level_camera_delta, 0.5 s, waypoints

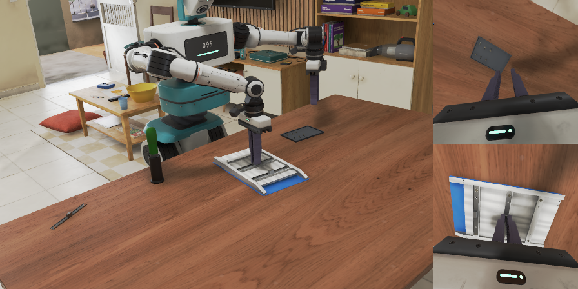R 84 684 1471, 0 100 -1, -51 0 86, 7. L 349 593 1807, 0 100 0, 34 0 94, 30. Base. Camera 722, -3 39 92, 100 7 0

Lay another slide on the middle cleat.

R501501500500500500517 L500500500500500500500 B500500500
